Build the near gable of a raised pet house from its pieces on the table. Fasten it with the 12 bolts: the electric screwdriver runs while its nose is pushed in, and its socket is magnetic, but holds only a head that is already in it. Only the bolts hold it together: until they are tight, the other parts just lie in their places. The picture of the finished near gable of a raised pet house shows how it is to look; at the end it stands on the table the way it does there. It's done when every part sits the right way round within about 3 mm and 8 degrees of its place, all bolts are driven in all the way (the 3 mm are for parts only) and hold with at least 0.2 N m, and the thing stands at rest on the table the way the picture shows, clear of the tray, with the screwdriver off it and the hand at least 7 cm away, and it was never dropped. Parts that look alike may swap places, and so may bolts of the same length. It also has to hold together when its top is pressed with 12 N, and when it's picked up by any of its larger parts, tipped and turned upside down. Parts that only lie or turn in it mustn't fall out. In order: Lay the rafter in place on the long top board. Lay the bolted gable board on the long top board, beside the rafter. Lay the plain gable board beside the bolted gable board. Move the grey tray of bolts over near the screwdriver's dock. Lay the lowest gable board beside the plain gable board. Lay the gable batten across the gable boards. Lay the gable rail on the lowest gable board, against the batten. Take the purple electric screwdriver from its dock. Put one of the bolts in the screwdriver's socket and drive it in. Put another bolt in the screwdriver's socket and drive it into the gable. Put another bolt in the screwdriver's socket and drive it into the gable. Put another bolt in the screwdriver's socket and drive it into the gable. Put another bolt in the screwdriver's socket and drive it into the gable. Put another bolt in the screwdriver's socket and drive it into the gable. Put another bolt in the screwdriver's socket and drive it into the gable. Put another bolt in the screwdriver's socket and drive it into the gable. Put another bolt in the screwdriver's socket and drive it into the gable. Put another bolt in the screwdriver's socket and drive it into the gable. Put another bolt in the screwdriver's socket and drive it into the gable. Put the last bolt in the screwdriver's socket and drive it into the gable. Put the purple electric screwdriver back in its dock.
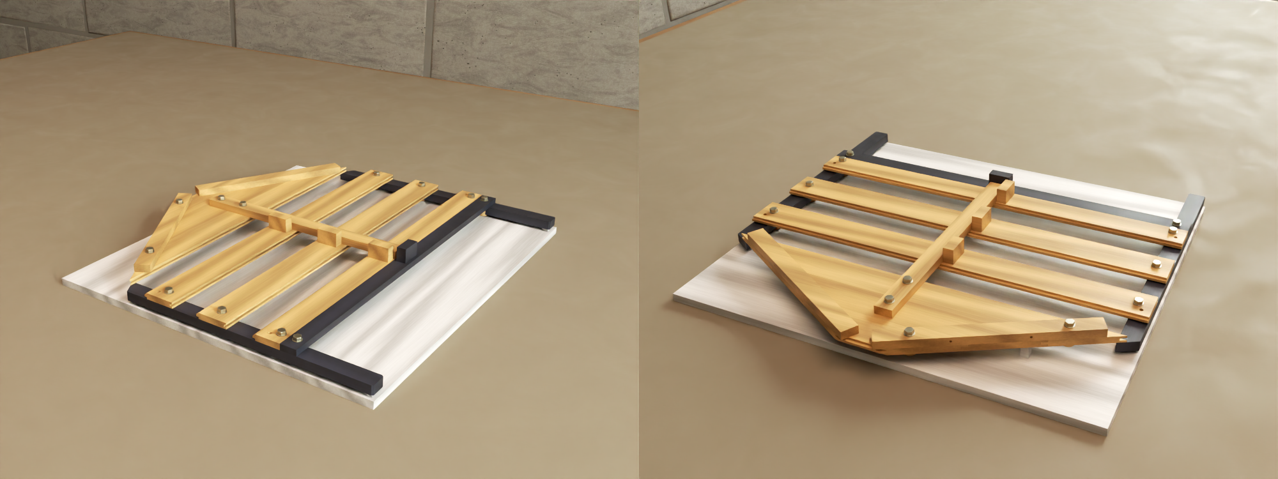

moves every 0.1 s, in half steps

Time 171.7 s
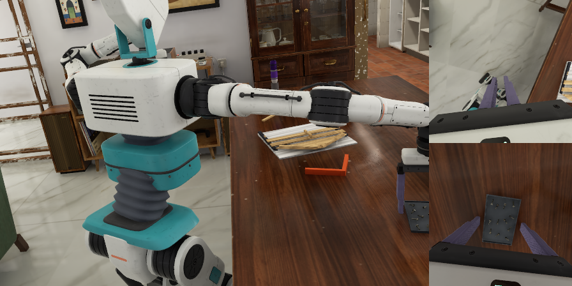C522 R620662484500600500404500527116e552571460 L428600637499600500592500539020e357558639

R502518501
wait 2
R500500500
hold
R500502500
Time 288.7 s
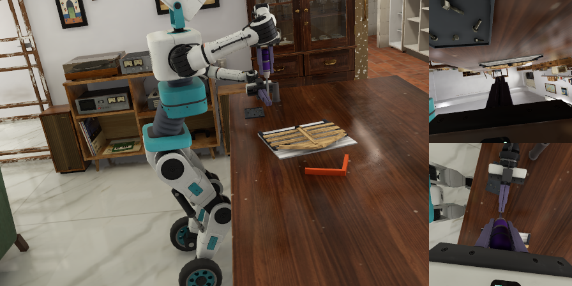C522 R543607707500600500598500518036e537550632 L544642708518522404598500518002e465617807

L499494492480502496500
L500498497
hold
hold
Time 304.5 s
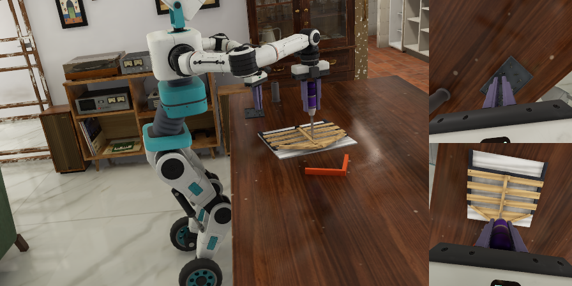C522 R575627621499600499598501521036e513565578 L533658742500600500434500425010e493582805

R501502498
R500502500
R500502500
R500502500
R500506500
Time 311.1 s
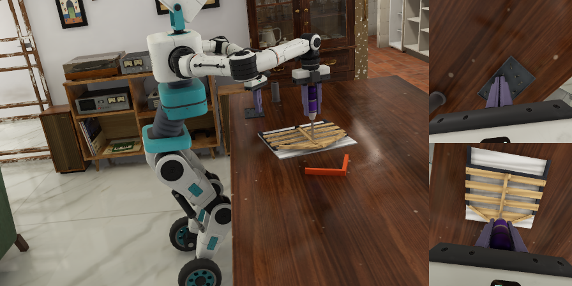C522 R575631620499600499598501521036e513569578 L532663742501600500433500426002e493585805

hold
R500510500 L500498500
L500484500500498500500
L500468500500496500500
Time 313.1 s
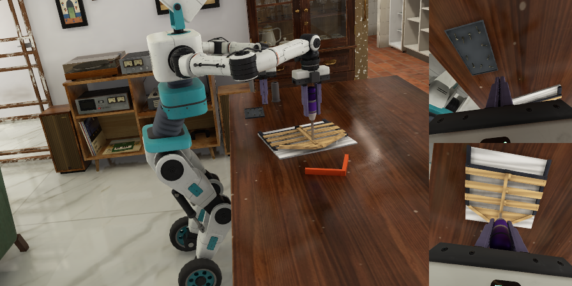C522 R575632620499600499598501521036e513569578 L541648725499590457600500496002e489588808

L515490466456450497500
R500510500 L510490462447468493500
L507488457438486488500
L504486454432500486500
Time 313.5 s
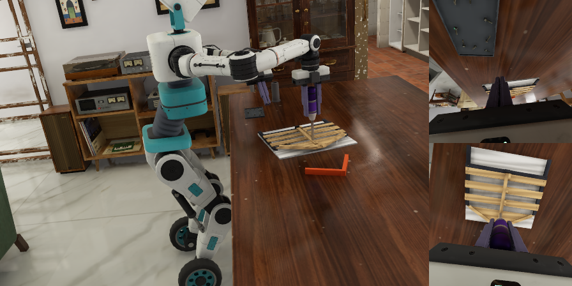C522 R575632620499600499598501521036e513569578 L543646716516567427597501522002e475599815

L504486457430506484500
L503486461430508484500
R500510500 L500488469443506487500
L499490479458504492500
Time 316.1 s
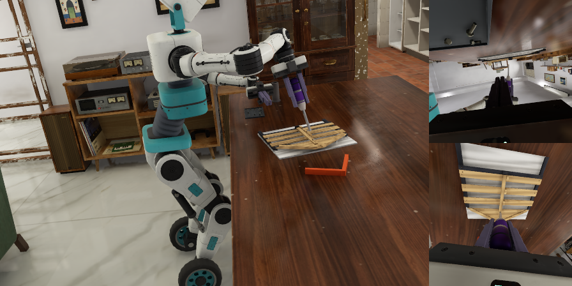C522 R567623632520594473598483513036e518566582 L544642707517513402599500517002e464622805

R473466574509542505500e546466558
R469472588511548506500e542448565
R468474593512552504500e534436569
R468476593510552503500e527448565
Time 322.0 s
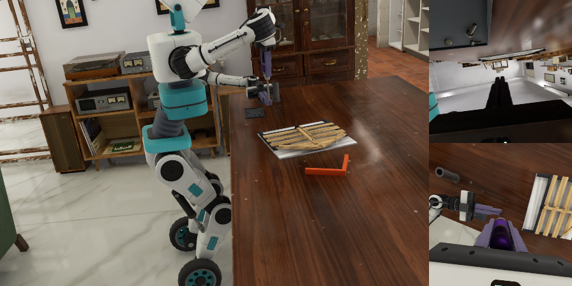C522 R543609704498599513522513403036e534547621 L544642707517513402599500517002e465623805

R506510471530500504500
R504512473527500504500
R502510481519500505500
R500506490510500503500
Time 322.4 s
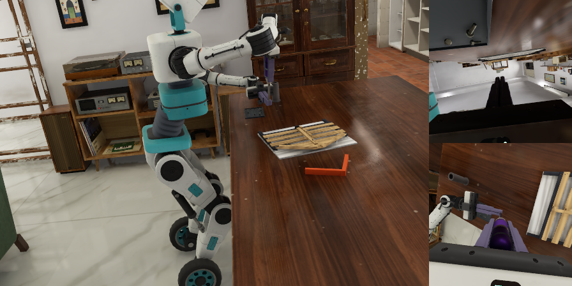C522 R544612698494594532521533408036e531555604 L544642707517514402599500517002e465623805

R501504496
R501504498
R500504500
R500502503
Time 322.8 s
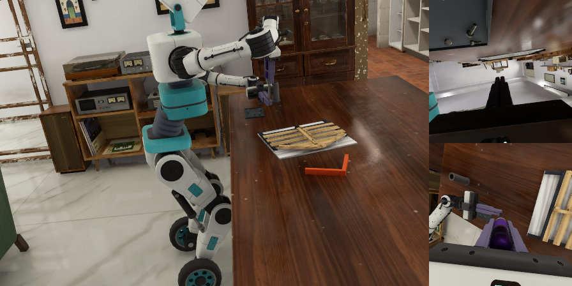C522 R545613698494594534521534408036e530556602 L544642707517514402599500517002e465623805

R499502504
R499500504
R498496509491500498500
R496494517481500498500
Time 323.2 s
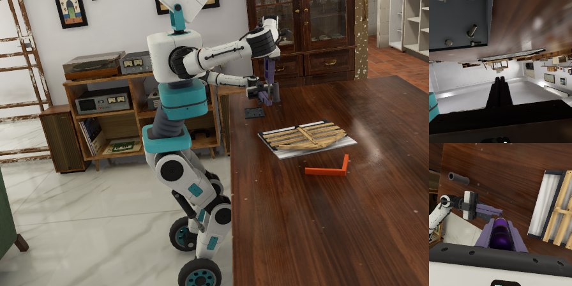C522 R544613699494595531521532407036e531555605 L544642707517514402599500517002e465622805

R495494525474494494500
R496494527472482490500
R494496526473462489500
R495498522475444490500 L500498500
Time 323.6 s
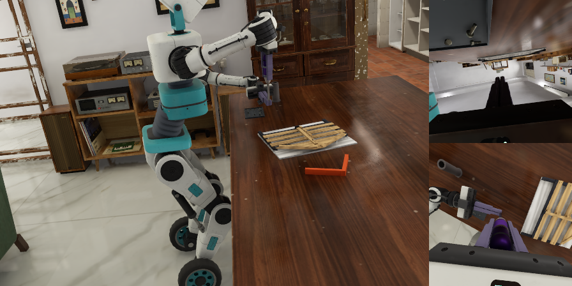C522 R543612704498600510536510407036e535548624 L543642707517514402599500517002e465623805

R497498516484430492500
R499498507491422495500
R502500501497420497500e503504513
R502500501498418499500
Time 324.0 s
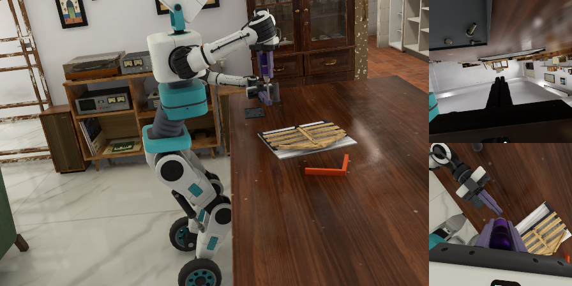C522 R543612707500600500581500441036e536548632 L544642707517514402599500517001e465622805

R502500501500422500500
R502498501500426500500
R500498500500434500500
R500498500500444500500
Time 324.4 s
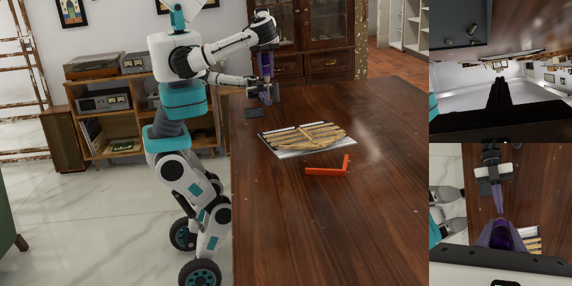C522 R543612707500600499600500493036e536551633 L544642707517514402599500517001e465622805

R500498500500464500500
R500496500500484500500
R500496500500494500500
hold
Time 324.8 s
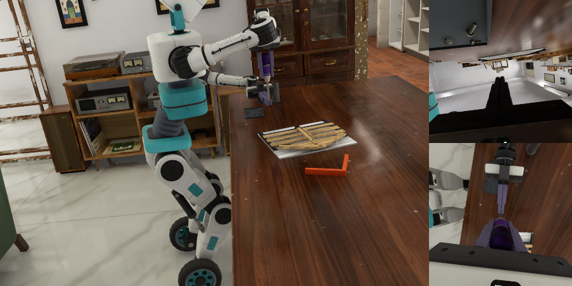C522 R543612707500600499599500511036e537552633 L544641707517513402599500517001e465622805

hold
hold
hold
hold
R500496500
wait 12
L500500500500500500514
L500500500500500500511
hold
hold
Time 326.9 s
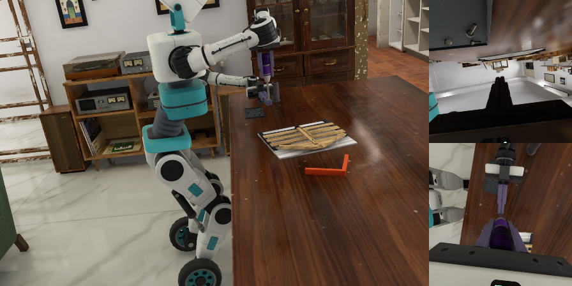C522 R543612707500600499599500511036e537552633 L544642707517513402599500517001e464622805

hold
hold
R500492500 L499500507502500501500
R501480498 L496498520504500501500
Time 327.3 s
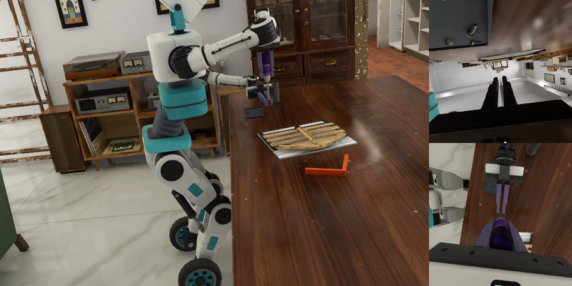C522 R544611707500600499599500511036e537551633 L544642708517514402599500517012e464622805

R506476487 L496502527517498504500
R512486466 L499510527544494510500
R518498443502498501500 L500516528567492513500
R526506423 L501516534576490518500
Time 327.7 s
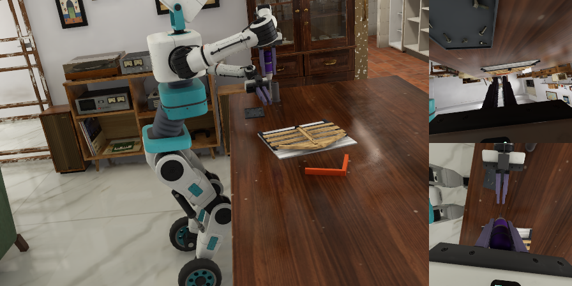C522 R546608700500600499599500512036e536551626 L543644714518543412598500520012e468608814

R531510412500498500500 L501516540576484521496
R532510407e482510421 L500516541572472522500
R530510409500496500500 L497514539561458524500
R528508409 L493510533548442523500
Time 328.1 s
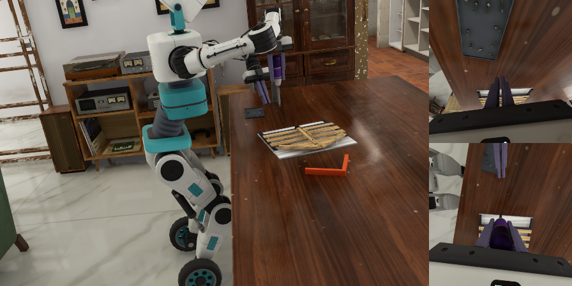C522 R553611680500600500599500514036e532554608 L542647722521584450591501541006e481589814

R529510407497498500500 L486508527536428522500
R529510407497498500500 L478510521526414521500
R532510407500498500500 L473510517516406521500
R532508407500498500500 L471510513511404522500
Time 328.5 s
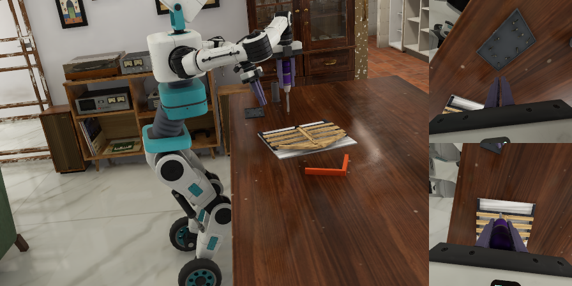C522 R560614660500600500599500515036e526559593 L538649727526595484551501586006e491586807

R532508407498498499500e464508450 L470510512508404522500
R532510410498498499500 L467510512502404523500
R532508410500498500500 L466508511500404523500
R529510410500498500500 L464508509495404522500
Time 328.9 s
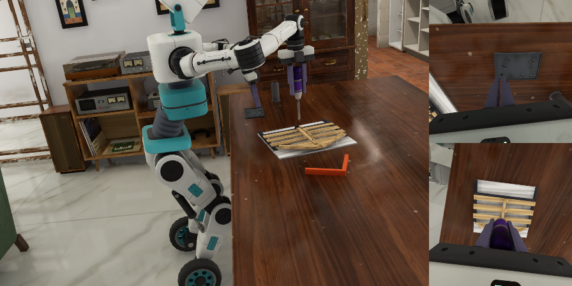C522 R567616640500600500599500517036e518562583 L531651730514599502480501598006e497589799

R531512412498498499500 L467512506494410521500
R532512410498496499500 L473516504492426516500
R531510414 L480522502492446509500
R527512426 L490530502496470505500
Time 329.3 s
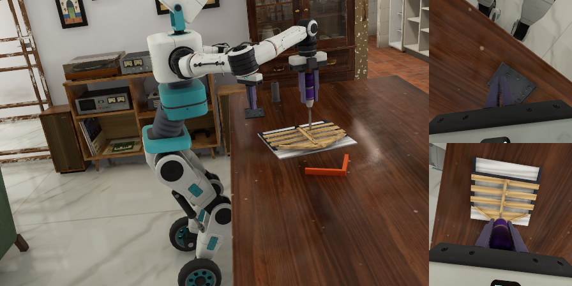C522 R574619620500600500598500519036e513565577 L525655731501600500431501572006e495595799

R517518447 L496528502
R510526472e492502494 L500516500499498502500
R504524488
R503510497
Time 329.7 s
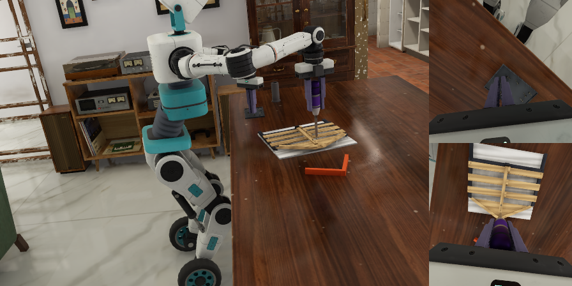C522 R577625612500600500598500519036e511566576 L525658731500600499427500569006e494597799

R500500500500498500500
hold
hold
hold
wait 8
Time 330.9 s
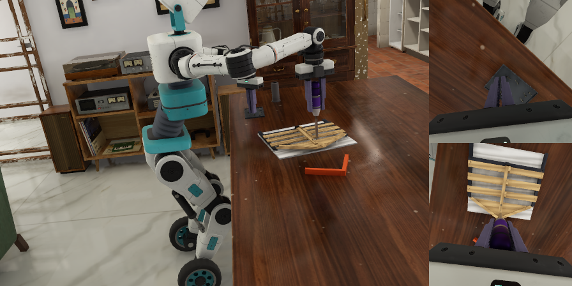C522 R577625612500600500598500520036e511566576 L525658731500600499427500569006e494597799

R499498502
R496502505
R497504507
R495504509
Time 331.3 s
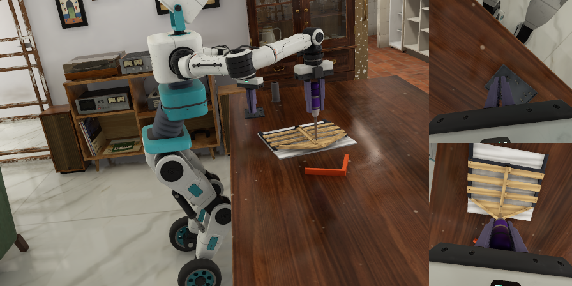C522 R576626613500600500598500520036e511566576 L525658731500600499427500569006e494597799

R495502509
R498504506
R497504503
R499504502
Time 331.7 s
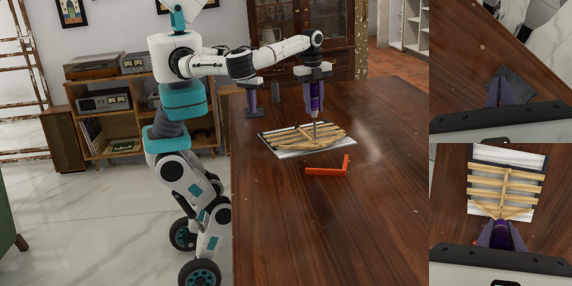C522 R576627614500600500598500520036e511566576 L525658731500600499427500569006e494597799

R500502500
R501502498
R500502500
R500504500
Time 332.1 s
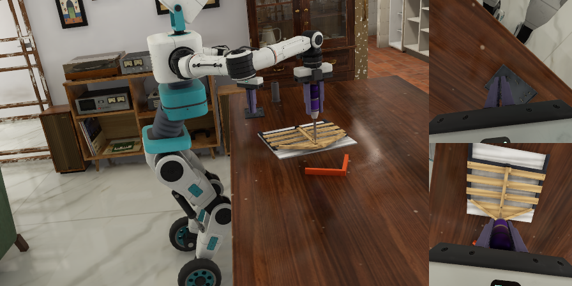C522 R576628614500600499598500520036e511567576 L525658731500600499427500569006e494597799

R499504502
R499502502
R499502502
R499502502
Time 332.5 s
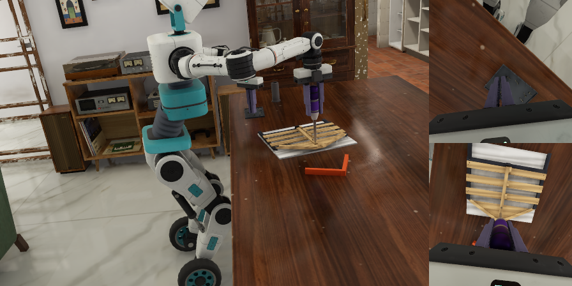C522 R576629614500600499598500520036e511567576 L525658731500600499427500569006e494597799

R499502502
R500502500
R500502500
R500504500
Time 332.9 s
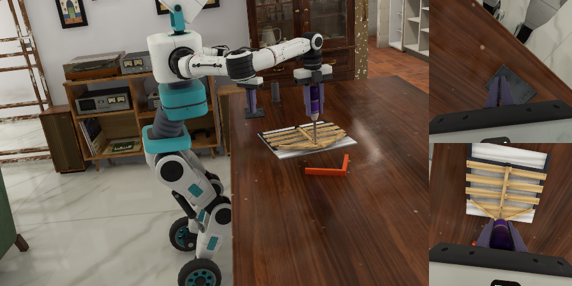C522 R576630614500600499598500520036e511567576 L524658731500600499427500569006e494597799

R500498500
hold
hold
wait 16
L500500500500498500500
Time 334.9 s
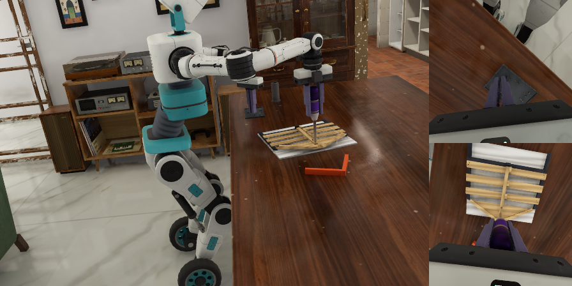C522 R576630614500600500598500520036e511567576 L525658731500600499427500569006e494597799

R499502502 L500504500500484500500
R499504502 L501508498500466500500
R499508502 L501508498500472500500
R499512502 L502506501500488500500
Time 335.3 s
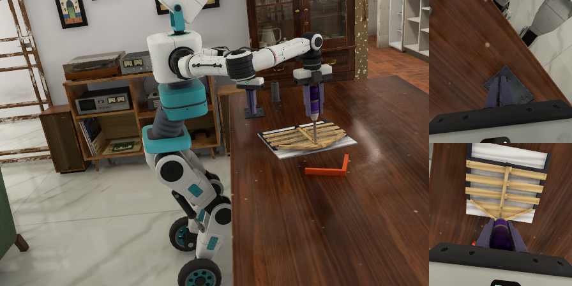C522 R576630614500600499598500520036e511567576 L525660731500600499417500556006e494599799

R500512500 L502506501
L500508500
R500510500
L500506500
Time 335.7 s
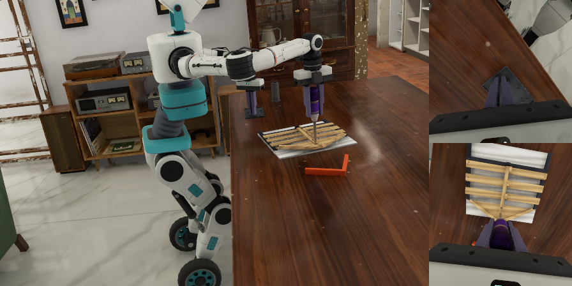C522 R576631614500600499598500520036e511568576 L524661731500600499416500555006e493599799

hold
R502510501 L502504501
L500504500
L500506500
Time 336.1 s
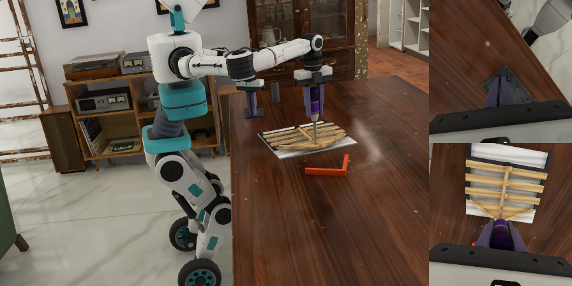C522 R576631614500600499598501520036e511568576 L524662731500600499416500555006e493600799

L501506498
L503506500
hold
R500510500 L502502501500500500497
